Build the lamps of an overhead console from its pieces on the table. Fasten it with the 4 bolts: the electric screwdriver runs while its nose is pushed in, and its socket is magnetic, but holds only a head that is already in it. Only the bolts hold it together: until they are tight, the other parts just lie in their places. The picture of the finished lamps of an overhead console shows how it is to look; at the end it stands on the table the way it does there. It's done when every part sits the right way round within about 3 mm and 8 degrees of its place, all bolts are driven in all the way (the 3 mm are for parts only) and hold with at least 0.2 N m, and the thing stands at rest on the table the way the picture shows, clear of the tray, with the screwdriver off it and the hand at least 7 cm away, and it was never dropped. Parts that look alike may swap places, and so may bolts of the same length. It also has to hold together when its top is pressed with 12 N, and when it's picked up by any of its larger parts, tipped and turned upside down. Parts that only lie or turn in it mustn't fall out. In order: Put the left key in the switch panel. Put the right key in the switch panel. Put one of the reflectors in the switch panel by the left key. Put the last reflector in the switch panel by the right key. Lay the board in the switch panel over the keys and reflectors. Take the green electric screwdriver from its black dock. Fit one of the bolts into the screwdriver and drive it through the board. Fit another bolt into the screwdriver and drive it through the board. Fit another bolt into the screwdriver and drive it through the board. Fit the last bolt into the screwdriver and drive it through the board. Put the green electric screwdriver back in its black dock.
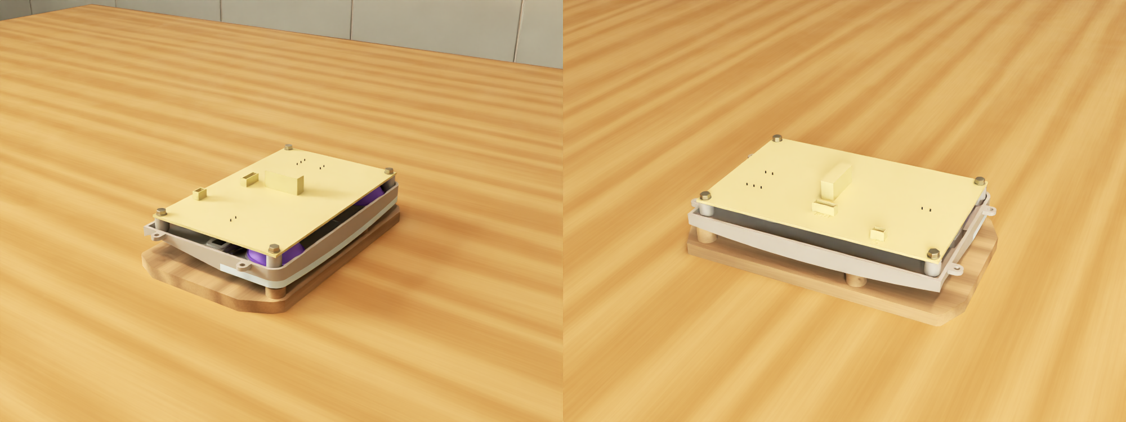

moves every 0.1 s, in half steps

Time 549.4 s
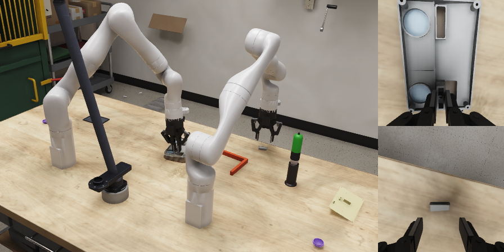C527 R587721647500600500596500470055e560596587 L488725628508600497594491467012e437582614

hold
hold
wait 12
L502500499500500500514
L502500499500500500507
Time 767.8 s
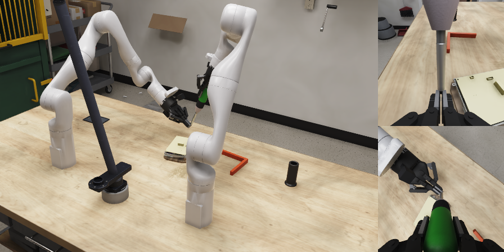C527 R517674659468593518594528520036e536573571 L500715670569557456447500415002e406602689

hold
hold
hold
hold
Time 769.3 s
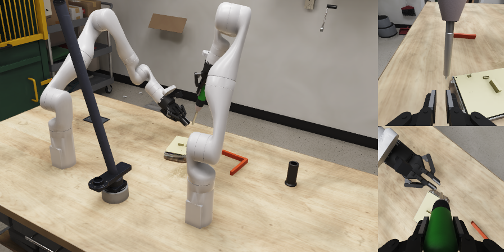C527 R515671657476596513596521517036e530571571 L497713671570558457450497414014e404599688

R475502487485506476500 L482492483484484515500
R475510487485506476500 L487496475477478519500
R476516489487506480500 L494502464472474523500
R483518492490504485500 L496506460469470526500
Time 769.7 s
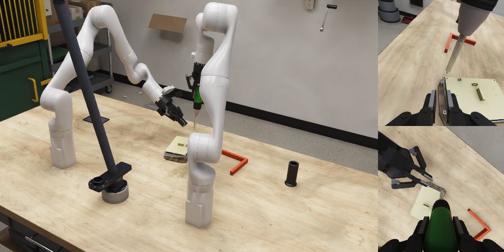C527 R510673654493600503599506511036e521572576 L494712665568560458465476409014e405595683

R490520495494502490500 L498504459468468528500
R495518496496502493500 L497504457468468528500
R496516498 L495506456471466528500
R499512498 L498508456471468525500
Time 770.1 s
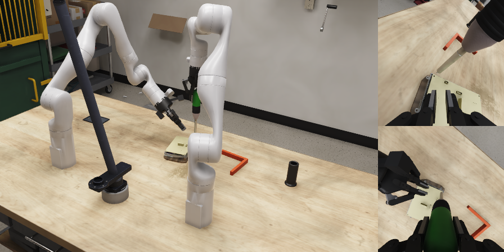C527 R508677653499600499600501509036e518574579 L493713656565564459495450414014e409591677

R499506498 L499510458475472523500
L502514466480476520500
L506514468485482514500
L506518480489486509500
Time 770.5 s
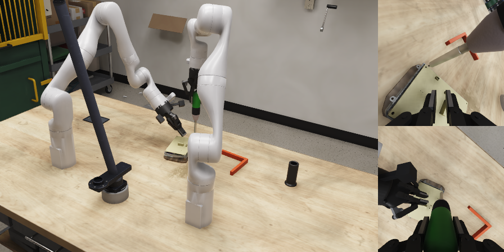C527 R508678653499600499600501510036e518574579 L494716649563567460517438423014e413590674

L508518486493492504500
R498498501 L506514494
L505506497500500500500
L504504500
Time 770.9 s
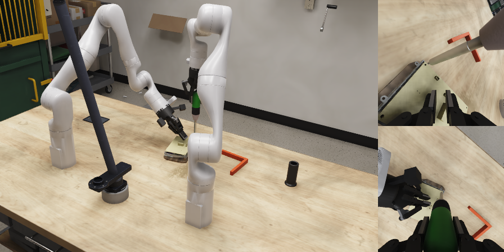C527 R508678653499600499600501509036e518574579 L495719646563567461523436427014e415592675

L503502501
hold
hold
hold
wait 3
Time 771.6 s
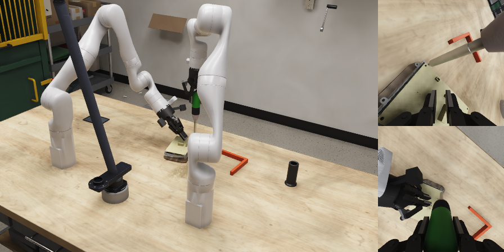C527 R508678653499600499600501510036e518574579 L496719646563567461523436427014e415593675

hold
hold
hold
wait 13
R502498499
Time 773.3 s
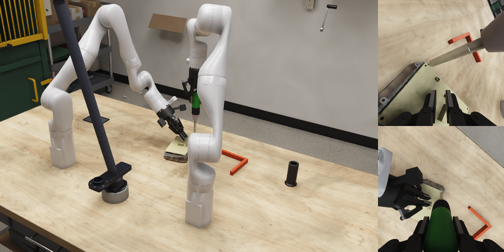C527 R508678653499600499600501510036e518574579 L496719646563567461523436427014e415593675

R502500499
R500502500
R501504502
R501506502
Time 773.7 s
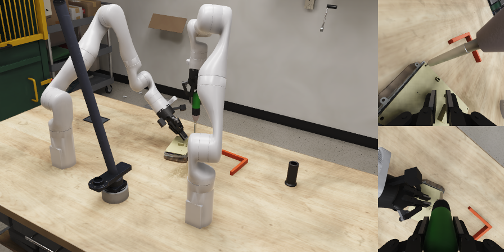C527 R508679653499600500600501510036e518574579 L496719646563567461523436427014e415593675

R500506500
R500504500
R499504498
R500504500
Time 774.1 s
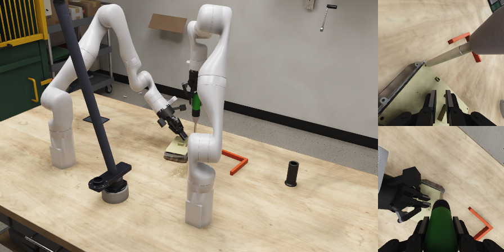C527 R508681653499600499600501509036e518574580 L496719646563567461523436427014e415593675

R500504500
hold
R499500498
hold
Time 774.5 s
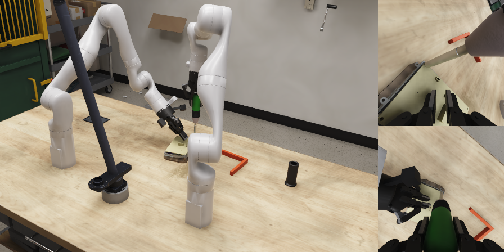C527 R508682653499600499600501509036e518575580 L496719646563567461523436427014e415593675

hold
hold
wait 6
R500500500
R500502500
